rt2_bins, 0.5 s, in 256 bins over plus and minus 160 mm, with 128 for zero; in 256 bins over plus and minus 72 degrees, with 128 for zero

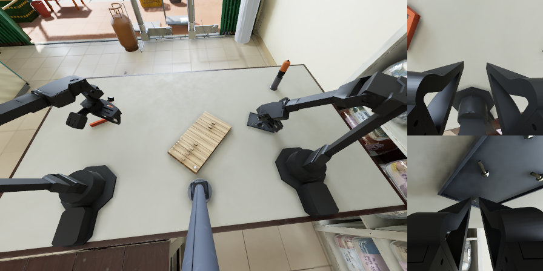R 310 -413 21, 21 -55 -81, 93 36 0, 11. L 302 342 149, 1 0 -100, -48 -87 -1, 34. Head -6 60. Camera -94 -7 652, 50 -5 -87, -10 -100 0

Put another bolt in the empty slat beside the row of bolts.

0 129 128 124 128 128 128 227 128 128 128 128 128 128 126 128 128
